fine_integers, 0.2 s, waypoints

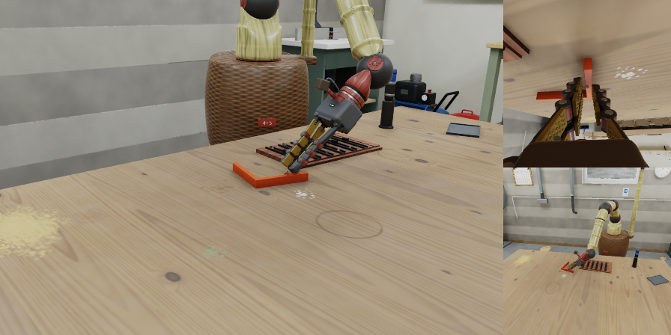R 743 -47 45, 17 -68 -71, 97 24 0, 15. Base. Camera 1772 -334 389, -93 17 -32, 17 98 2
74349,-4694,4452,15096,19321,-6218,1472,0,0,0

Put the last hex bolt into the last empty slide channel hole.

74268,-4469,4278,14089,18158,-7085,1473,-1,1,0
